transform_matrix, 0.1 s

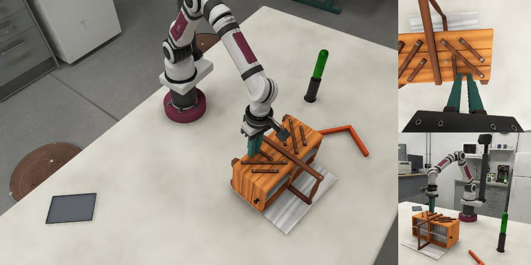R 398 -124 172, 0 0 -100, -27 -96 0, 12. Camera 645 -603 921, -44 45 -78, 77 64 -6
matrix: 0.963 -0.271 0.000 0.398 -0.271 -0.963 -0.005 -0.124 0.001 0.004 -1.000 0.172; gripper: 0.012

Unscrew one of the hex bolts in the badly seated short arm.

gripper: 0.006
